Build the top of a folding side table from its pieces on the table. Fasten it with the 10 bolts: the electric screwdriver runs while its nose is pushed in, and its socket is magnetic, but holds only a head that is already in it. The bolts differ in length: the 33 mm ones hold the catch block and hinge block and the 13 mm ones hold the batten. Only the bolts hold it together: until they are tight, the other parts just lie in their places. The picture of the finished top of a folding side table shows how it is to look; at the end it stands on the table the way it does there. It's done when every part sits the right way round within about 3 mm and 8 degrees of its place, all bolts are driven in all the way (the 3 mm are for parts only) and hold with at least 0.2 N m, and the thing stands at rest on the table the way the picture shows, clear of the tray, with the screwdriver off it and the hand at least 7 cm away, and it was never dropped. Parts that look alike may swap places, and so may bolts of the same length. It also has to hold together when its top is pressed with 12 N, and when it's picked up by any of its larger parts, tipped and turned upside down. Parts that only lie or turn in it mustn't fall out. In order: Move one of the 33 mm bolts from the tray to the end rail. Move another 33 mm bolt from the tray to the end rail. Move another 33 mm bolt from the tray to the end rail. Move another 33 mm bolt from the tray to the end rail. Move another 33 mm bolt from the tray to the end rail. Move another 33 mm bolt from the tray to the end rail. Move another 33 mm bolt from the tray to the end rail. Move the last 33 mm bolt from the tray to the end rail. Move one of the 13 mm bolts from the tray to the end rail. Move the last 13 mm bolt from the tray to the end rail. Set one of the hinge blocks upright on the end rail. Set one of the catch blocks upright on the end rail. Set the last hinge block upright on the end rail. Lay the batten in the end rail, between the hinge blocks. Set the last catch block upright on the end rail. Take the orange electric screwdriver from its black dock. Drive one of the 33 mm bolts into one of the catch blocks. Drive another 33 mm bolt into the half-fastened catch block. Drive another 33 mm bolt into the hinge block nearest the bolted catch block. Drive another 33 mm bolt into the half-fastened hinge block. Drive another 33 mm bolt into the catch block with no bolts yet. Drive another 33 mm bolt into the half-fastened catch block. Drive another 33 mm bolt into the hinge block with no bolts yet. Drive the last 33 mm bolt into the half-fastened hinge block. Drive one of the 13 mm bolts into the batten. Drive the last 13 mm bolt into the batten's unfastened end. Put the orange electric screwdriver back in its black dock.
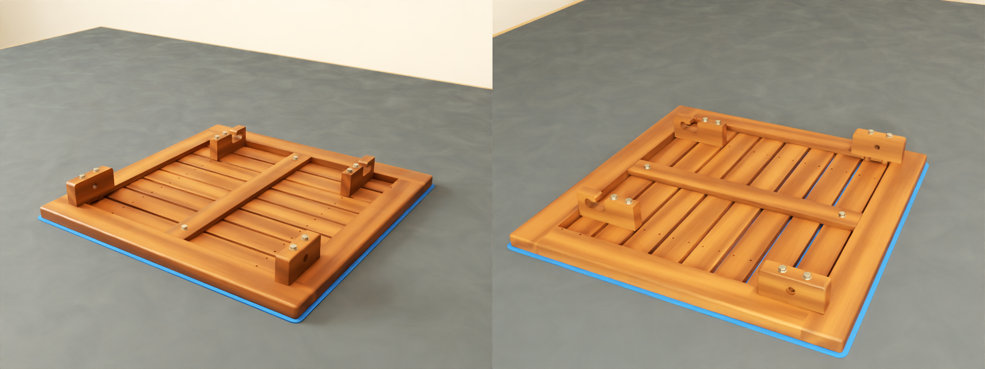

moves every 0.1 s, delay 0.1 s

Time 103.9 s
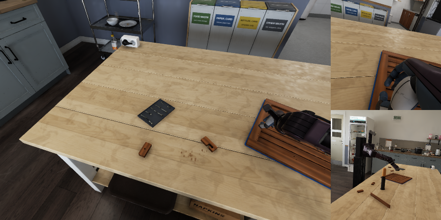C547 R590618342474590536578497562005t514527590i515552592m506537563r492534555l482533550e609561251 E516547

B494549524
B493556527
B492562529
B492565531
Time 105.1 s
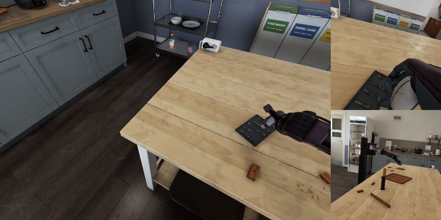C547 R591617341475590536578497562005t514527590i515552592m506537563r492534555l482533550e612561250 E516547

hold
hold
hold
hold
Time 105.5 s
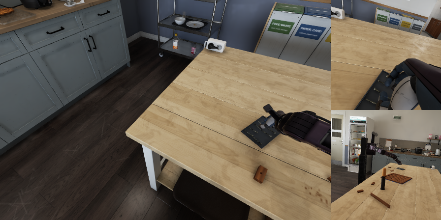C547 R591618341474590536578498562005t514527590i515552592m506537563r492534555l482533550e609561251 E516547

hold
hold
hold
hold
hold
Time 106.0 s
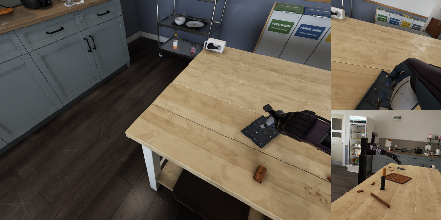C547 R591618341474590536578497562005t514527590i515552592m506537563r492534555l482533550e609561251 E516547

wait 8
R498502500
R497511502500499500500
R496519504
R495524504500499500500
R495524504500499500500
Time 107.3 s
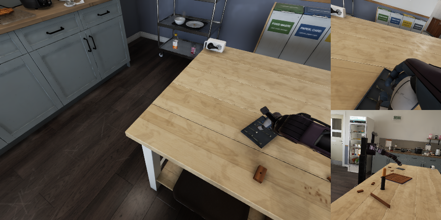C547 R590622342474590535578498563005t514527590i515552592m506537563r492534555l482533550e608563252 E516547

R497519502
R498513501
R499508500
R499506500
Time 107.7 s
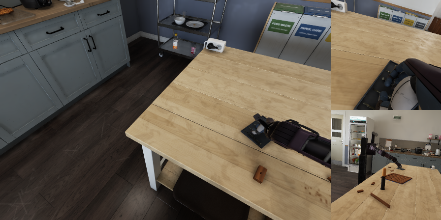C547 R589631344474590535577498564005t514527590i515552592m506537563r492534555l482533550e606568255 E516547

R499504500
R499503499
R499502499
R499501499
